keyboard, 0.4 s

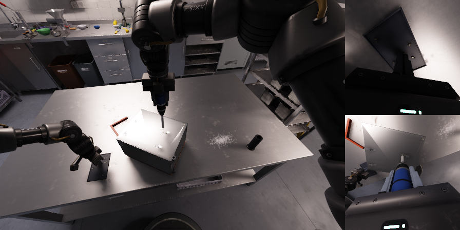R -47 352 398, 0 100 0, 100 0 1, 37. L -410 722 307, 0 100 0, -83 0 55, 3. Base. Camera 1497, 0 73 68, 100 0 0

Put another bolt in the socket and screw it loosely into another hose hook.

R> x37 L> s1 x3
